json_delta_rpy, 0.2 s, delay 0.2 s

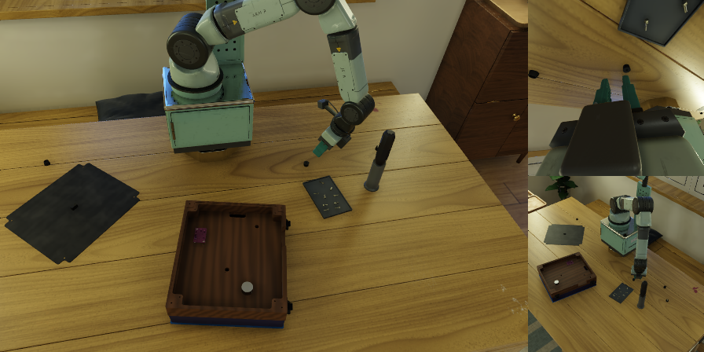R 164 334 74, -29 -24 -93, 64 -77 0, 24. Camera 1063 -76 973, -66 17 -73, 20 98 5

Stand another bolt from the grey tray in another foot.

{"arm": {"position": {"x": 8.0, "y": 0.4, "z": -0.8}, "rotation": {"roll": 1.6, "pitch": -0.9, "yaw": 13.9}}}
